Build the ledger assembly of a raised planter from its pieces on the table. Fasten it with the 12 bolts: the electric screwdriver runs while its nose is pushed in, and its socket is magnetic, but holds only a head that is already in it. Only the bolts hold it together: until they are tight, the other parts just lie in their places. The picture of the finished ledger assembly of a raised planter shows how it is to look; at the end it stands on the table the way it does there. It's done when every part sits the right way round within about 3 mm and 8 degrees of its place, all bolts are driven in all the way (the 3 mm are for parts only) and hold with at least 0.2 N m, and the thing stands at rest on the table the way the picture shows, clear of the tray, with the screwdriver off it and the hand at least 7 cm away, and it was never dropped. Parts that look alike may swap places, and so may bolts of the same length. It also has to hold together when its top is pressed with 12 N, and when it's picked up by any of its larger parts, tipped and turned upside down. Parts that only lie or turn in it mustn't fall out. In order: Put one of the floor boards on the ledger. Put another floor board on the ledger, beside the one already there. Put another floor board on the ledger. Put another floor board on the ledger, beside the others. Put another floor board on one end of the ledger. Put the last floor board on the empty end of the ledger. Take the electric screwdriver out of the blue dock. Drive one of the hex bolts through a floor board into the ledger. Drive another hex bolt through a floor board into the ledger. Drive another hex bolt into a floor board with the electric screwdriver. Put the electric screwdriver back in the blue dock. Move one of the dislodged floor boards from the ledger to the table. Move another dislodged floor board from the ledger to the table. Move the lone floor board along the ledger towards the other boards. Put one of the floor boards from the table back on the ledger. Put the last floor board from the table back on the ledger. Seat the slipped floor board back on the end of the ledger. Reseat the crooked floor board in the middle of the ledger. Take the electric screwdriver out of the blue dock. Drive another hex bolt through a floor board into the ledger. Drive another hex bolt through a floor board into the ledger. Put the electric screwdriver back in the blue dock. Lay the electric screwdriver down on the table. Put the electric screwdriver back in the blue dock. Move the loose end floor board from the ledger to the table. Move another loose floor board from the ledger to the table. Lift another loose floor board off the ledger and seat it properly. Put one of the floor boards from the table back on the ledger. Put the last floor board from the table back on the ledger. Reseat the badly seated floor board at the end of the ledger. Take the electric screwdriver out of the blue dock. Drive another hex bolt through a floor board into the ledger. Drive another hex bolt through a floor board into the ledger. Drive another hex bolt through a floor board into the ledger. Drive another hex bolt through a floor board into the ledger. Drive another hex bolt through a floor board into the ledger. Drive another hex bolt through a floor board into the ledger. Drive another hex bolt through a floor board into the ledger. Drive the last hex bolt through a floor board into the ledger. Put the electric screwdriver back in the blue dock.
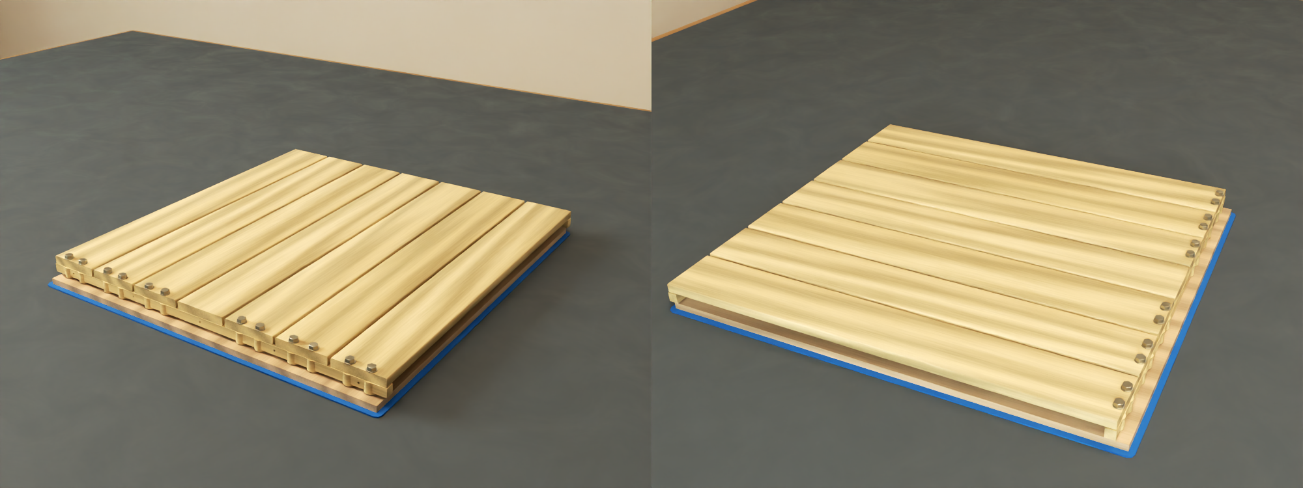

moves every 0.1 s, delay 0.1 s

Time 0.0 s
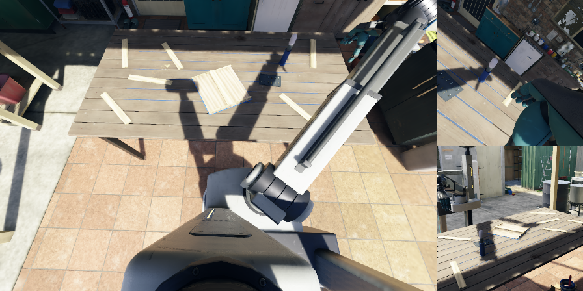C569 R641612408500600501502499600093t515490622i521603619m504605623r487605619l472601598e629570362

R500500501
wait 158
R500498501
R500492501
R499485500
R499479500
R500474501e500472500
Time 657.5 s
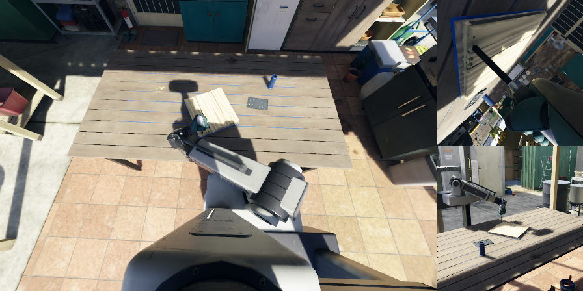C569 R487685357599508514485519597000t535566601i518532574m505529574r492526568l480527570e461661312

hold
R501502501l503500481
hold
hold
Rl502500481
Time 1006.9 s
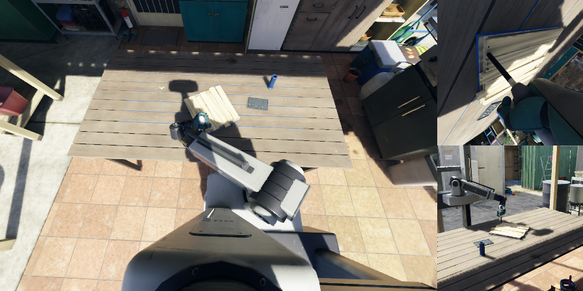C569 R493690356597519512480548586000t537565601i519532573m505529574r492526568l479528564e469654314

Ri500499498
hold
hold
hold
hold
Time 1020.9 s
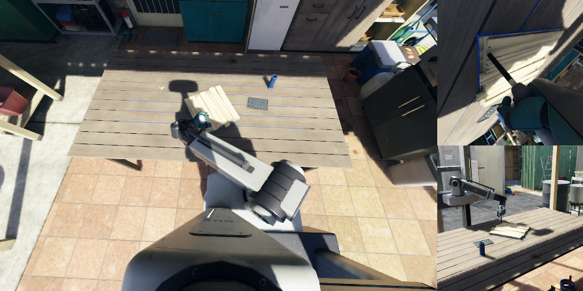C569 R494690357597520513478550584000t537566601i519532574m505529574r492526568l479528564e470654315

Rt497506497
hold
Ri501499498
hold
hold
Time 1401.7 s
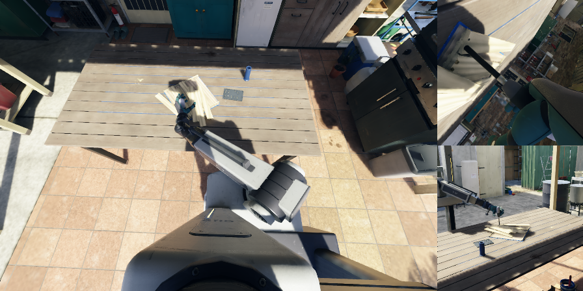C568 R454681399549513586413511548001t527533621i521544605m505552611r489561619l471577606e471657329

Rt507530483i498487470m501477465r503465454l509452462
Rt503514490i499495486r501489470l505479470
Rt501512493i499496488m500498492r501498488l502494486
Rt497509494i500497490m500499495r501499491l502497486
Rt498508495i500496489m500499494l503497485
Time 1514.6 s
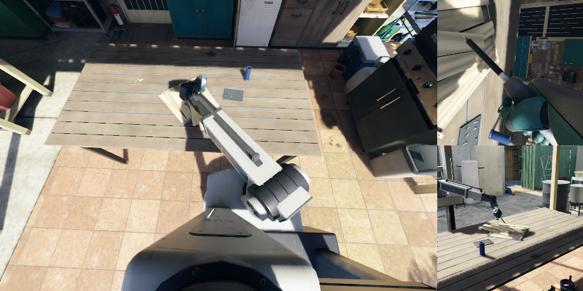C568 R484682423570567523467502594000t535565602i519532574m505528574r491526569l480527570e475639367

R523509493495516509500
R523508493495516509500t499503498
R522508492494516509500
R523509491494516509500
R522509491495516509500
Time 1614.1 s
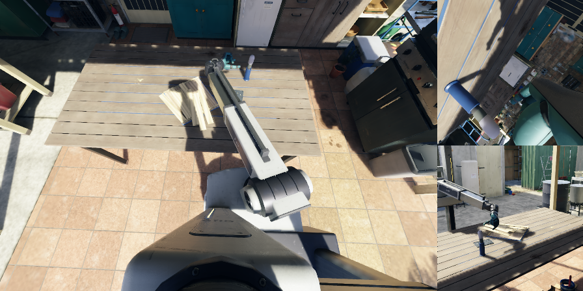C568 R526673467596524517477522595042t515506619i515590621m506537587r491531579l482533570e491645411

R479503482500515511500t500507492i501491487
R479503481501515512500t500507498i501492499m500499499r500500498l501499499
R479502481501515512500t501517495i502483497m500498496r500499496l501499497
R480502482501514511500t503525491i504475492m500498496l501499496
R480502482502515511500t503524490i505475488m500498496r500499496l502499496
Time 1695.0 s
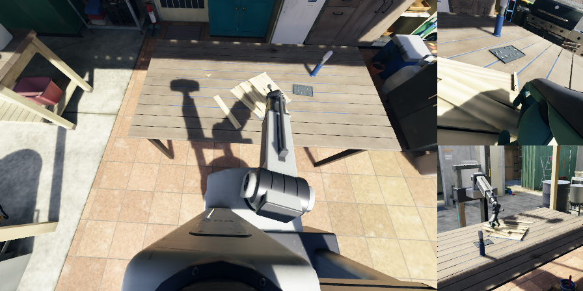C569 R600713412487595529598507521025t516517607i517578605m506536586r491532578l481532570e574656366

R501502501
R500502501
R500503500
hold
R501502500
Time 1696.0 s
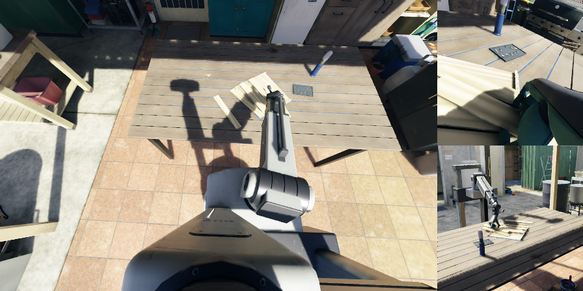C569 R600715412487595529598507521025t516517607i517578604m506536586r491532578l481532570e574657367

Ri499501501
hold
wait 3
Rt500503499i500497501
Rt500504498i500495500
Rt501504498i501495500
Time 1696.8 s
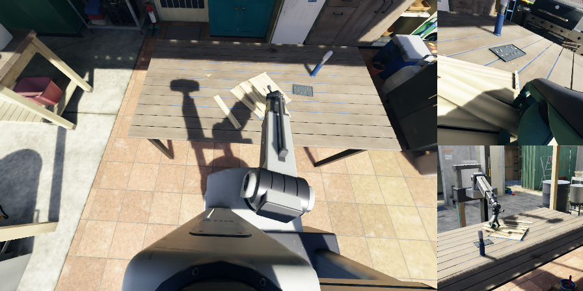C569 R600715412487595529598507521023t516519606i516577605m506536586r491532578l481532570e574657367

Rt501504498i501495499
Rt501504499i501495500
Rt500502500i500498499
Rt500505499i501495498m500499497r500499497l501500498
Rt500508498i501491496m501498496r500499496l502499496
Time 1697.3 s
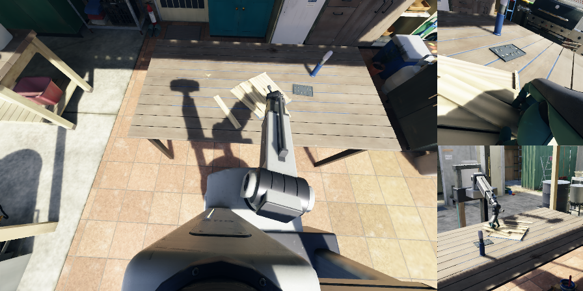C569 R600715412487595529598507521018t517522605i517573605m506536586r491531578l482532570e574657367

Rt500509498m501498496r500499496
Rt500509497i501491497m500498496r500499496l502499496
R500500500m500498496r500499496l502500496
Rm500499496r500499496l501499496
Rm500499496r500499496l501499496
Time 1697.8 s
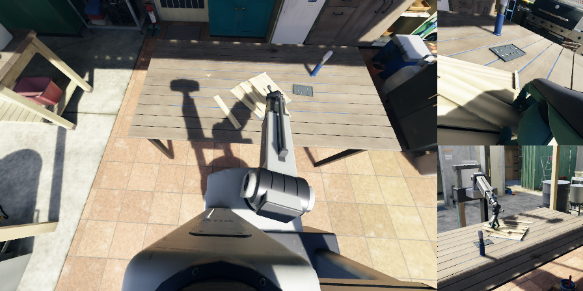C569 R600715412487595529598507521014t517523605i517570604m507533579r492530572l484531563e574657366

Rm500499496r500499496l500499496
Rm500499496r500499496
Rm500499496r500499496
Rm500499496r500500496l500501498
Rm500500497r500500496
R500500501m500500497
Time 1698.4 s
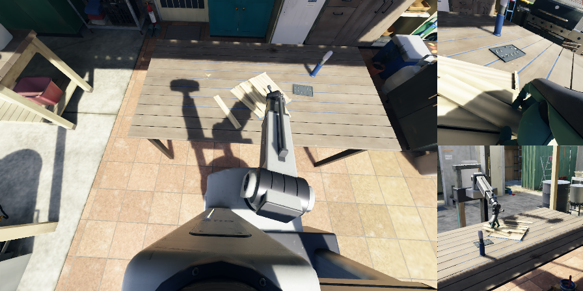C569 R600715412487595529598507521013t517523605i517571604m507532572r492529566l483531557e574657366

R499497501m500501498r500500497
R500494501
R500491500
R501489500
R500488501
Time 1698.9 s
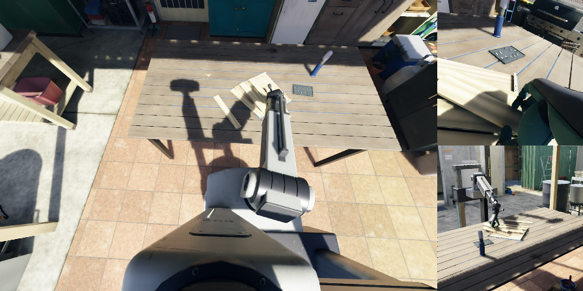C569 R600711412487595529598507521013t517524605i517571605m507532570r492529564l483531557e574654366

R500488501i501492497
R500488500
R501488500
R501489500
R501491501
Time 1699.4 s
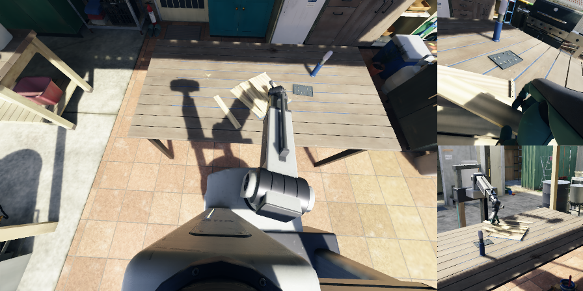C569 R600704412487595529598507521013t517524605i517571605m507532570r492529564l483531557e574648366

R500496501
hold
Rt500507498
hold
hold
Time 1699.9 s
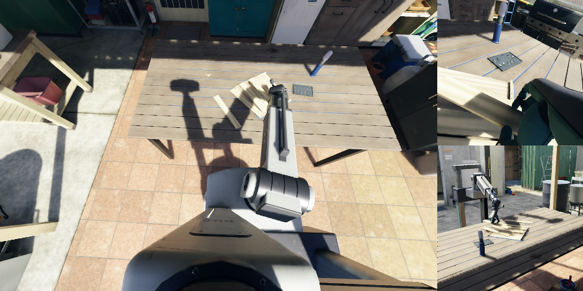C569 R600703412487595529598507521013t517524605i517571605m507532570r492529564l483531557e574647366

Rt501509497i502490496
hold
hold
hold
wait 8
R496497501
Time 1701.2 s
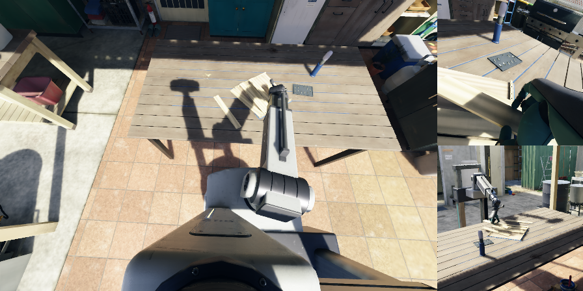C569 R600703412487595529598507521013t517523605i518571605m507532570r492529564l483531557e574647366

R488492502500499500500
R479490503501497499500
R471492503501495498500
R463496503501494498500
R457499504501494498500
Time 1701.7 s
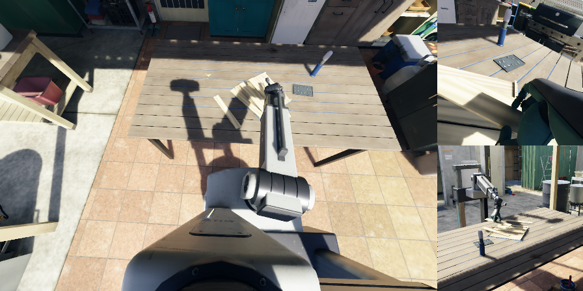C569 R590700413488595530597505526013t517523605i518571605m507532570r492529564l483531557e563645364

R454501503501493498500
R451502503501493499500
R451503502501493499500
R452504502501493498500t500508498
R452507501501493499500
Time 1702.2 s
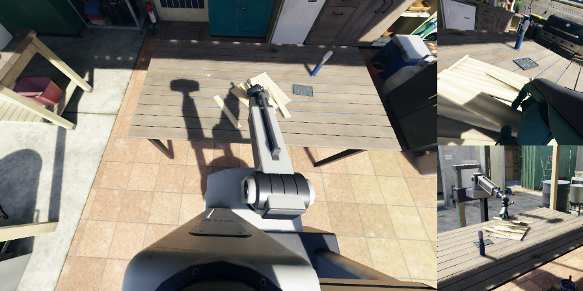C569 R563700414488595530593500537013t517523605i518571605m507532570r492529564l483531557e543647362

R453510500501493499500
R455513499502493499500t500509497
R457516498502493499500
R464519498501494499500
R473520498500496500500
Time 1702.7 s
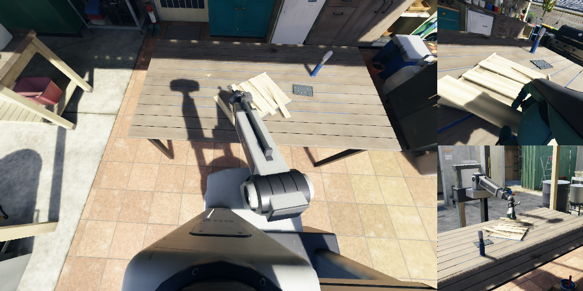C569 R537708414488594532587495549013t517523605i518570605m507532570r492529564l483531557e526654359

R483520498
R491518499500499500500
R496512500
R499505500
hold
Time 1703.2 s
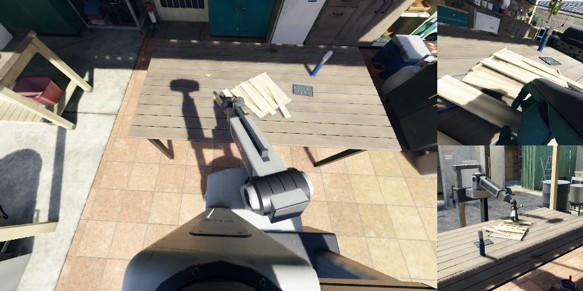C568 R527717415487594532586495551013t517523605i518570605m507532570r492529564l483531557e516662361

hold
hold
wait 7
R500503501499500501500
R500505501498499502500
R500506500
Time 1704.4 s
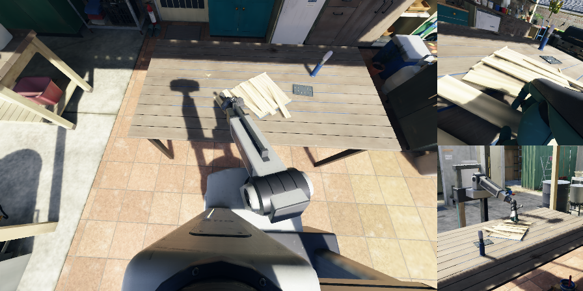C568 R526718415486594530586497551013t517523605i518570605m507532570r492529564l483531557e517662361

R500505500498500501500
R500504500
R500504500
R500503500
R501502501
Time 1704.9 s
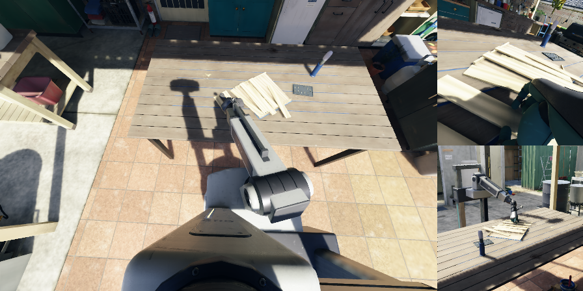C568 R526721415485595529586498552013t517523605i518570605m507532570r492529564l483531557e517664362

R501502501
R501503501
R501503500
R501500500
R500499501
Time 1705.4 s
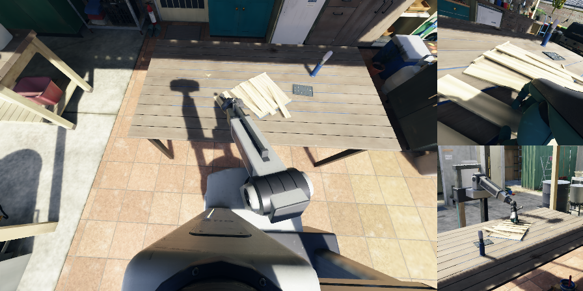C569 R520723412485595528586499551013t518523605i518570605m507532570r492529564l483531557e511666359

Rt499509497
hold
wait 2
Rt500506498i501493497r500500499
Rt500502499i500498499
Rt500499500i500501500r499500500
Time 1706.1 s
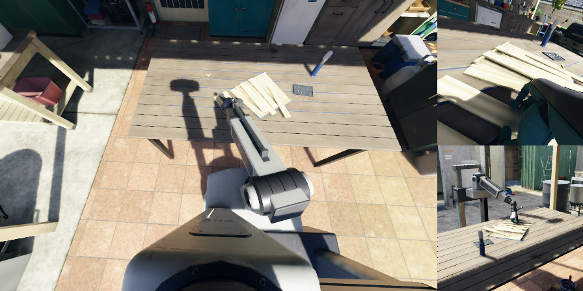C568 R526721415485595528586498551013t517523605i518571605m507532570r492529564l483531557e517664362

Rr499500500
Rt500498500i500501500r500500499
Ri500502500r501500500
Rt499496501i499504500
Rt499493502i499506500m500501506r500500503l500500502
Ri499505500m500502510l499500509
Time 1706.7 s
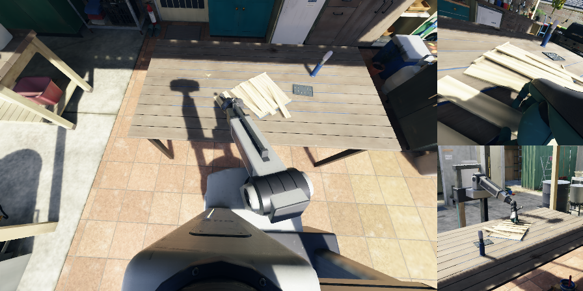C569 R531720413485595528586498552018t517520606i517574605m507532570r493529565l483531557e522663360

Rt499495501m500502511r499502509l499501507
Rt499498500m500502510l500500505
Rm500502507r499501504l501500505
Rt499501500r500501505l500501506
R501496501r500501503l500501502
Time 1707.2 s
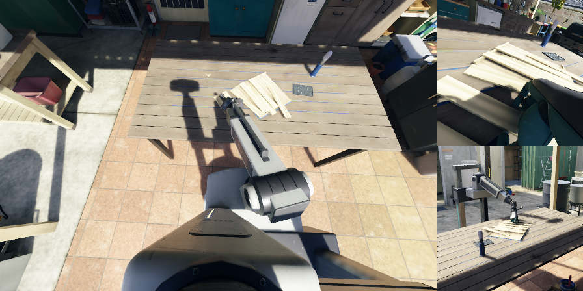C569 R531720413485595528586498552027t516515607i517578605m507535585r491530574l483531566e522663360

R502491501t500502499r500501503l500501503
R502486501l500501502
R501484500m500500501l500501503
R500489500
hold
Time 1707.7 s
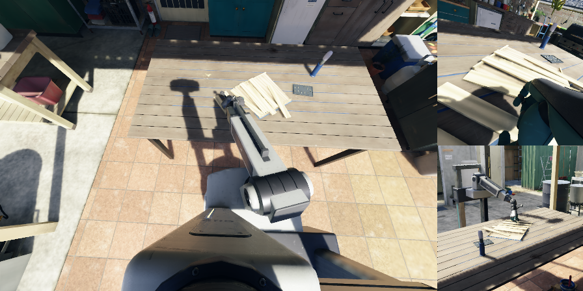C568 R526714415485595529586498551025t516517607i517578605m507536587r491531579l482532570e517659361

R501500501
hold
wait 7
R503499501
R510495502
R519492504500501501500
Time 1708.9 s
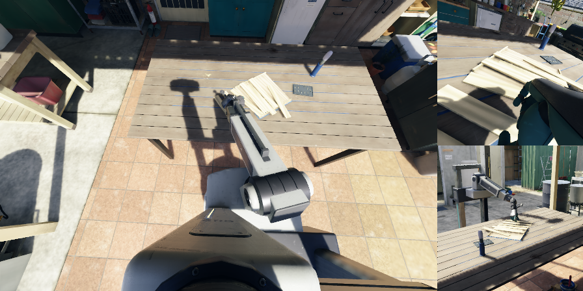C568 R527714415485595528586498552025t516517606i517578605m507536587r491531579l482532570e519658362

R528492507500503502500
R536494510500504502500
R542495511500505502500
R546496511500505502500
R549496510501505501500
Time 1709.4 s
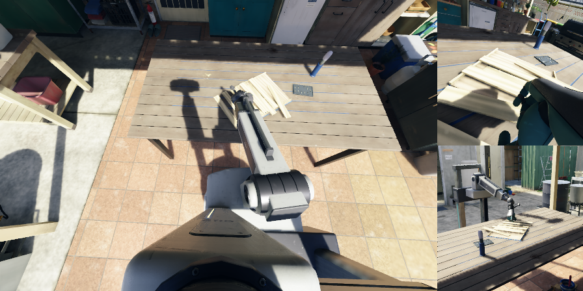C569 R550709417483594529589502546025t516517606i517578605m507536587r491531579l482532570e539653364

R551496509501505501500
R551497509500505502500
R552499509500505502500
R551500506501505501500
R551501504501505501500
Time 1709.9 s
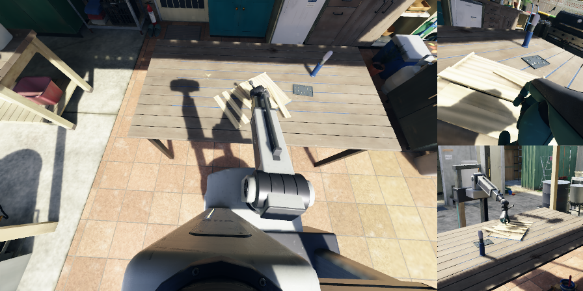C569 R577708422482593531592505538025t516517606i517578605m507536587r491531579l482532570e561652370

R551501504501505501500
R549501504501505501500
R544502503500505501500
R537503502500504501500
R528505501
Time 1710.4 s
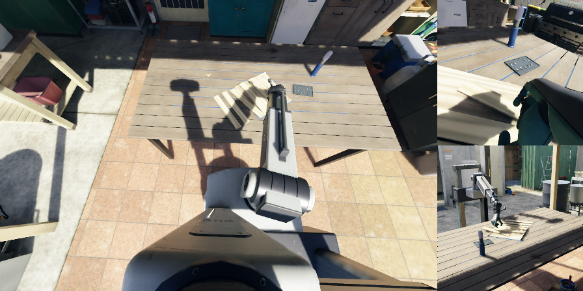C569 R603708424482592534595507530025t516517606i517578605m507536587r491531579l482532570e581653373

R520505500500502500500
R510503500
hold
hold
hold
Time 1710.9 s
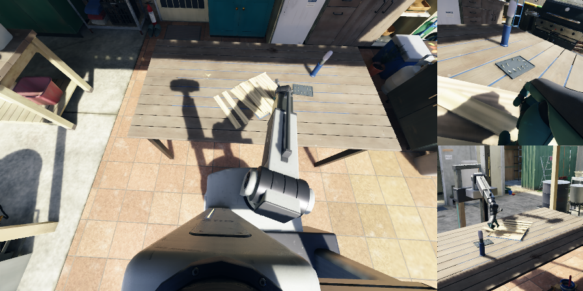C569 R610710424483592534596508528025t516517606i517578605m507536587r491531579l482532570e585655373

hold
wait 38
R501501496
R506501480498500498500
R509501466496499497500
R510501462495499497500
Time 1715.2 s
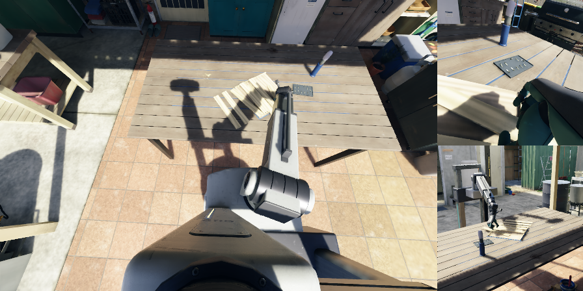C569 R612710418484593533596506528025t516517606i517578605m507536587r491531579l482532570e586654367

R510501466496500497500
R509500472496500498500
R508500475496500498500
R508501480497500498500
R507501484498500498500
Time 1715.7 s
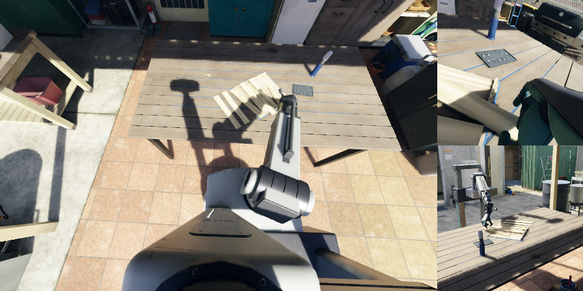C569 R616710401488596526596504528025t516517606i517578605m507536587r491531579l482532570e588653355

R503501492
hold
hold
hold
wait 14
R501502501
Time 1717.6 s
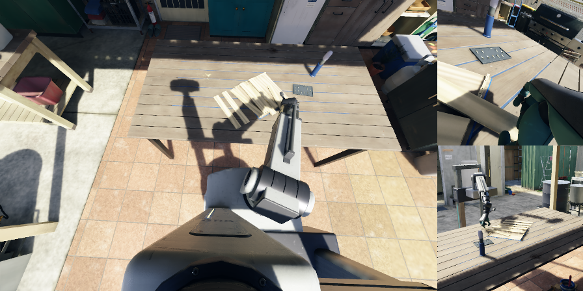C569 R618711398490596525596503528025t516517606i517578605m507536587r491531579l482532570e588653353

R501507500499500500500
R500510499
R500507500
hold
hold
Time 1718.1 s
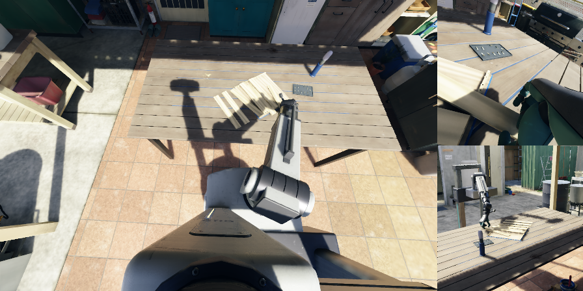C569 R618714397490596524596503528025t516517606i517578605m507536587r491531579l482532570e588656353

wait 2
R500501501
R500502501
R500503501
R500503500
R500502500
R500502501
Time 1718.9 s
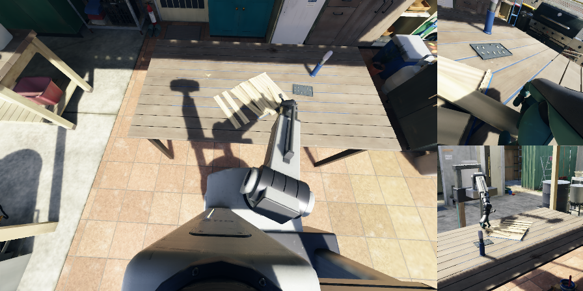C569 R618715397490596524596503528025t516517606i517578605m507536587r491531579l482532570e588656353

R500503501
R500503501
R500503500
R500503500
hold
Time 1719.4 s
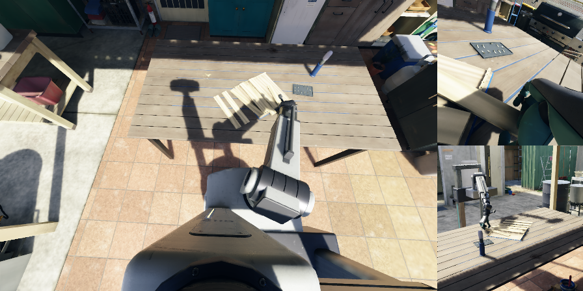C569 R618716397490597524596503528025t516517606i517578605m507536587r491531579l482532570e588658353

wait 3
Rt501501500i500499501
Rt501504498i500496500
hold
Rt500504498i500495500
Rt500504499i500495501
Rt500502500i500500501
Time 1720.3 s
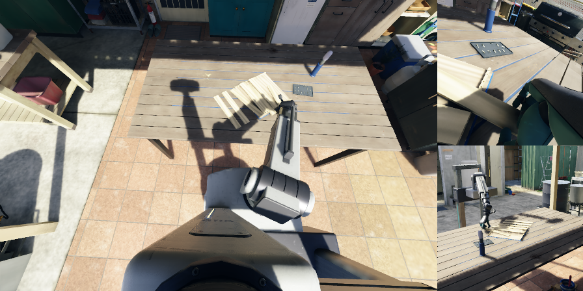C569 R618716397490596524596503528018t517522605i517574605m507536587r491531579l482532570e588658353

R500501501t500503500i500498499m500500499r500500498l500500499
Rt500506499i501494497m500499496r500499496l501499497
Rt501508498i502491496m500498496l501499496
Rm500498496r500499496l502499496
Rt501508497i501492498m500498496r500499496l501499496
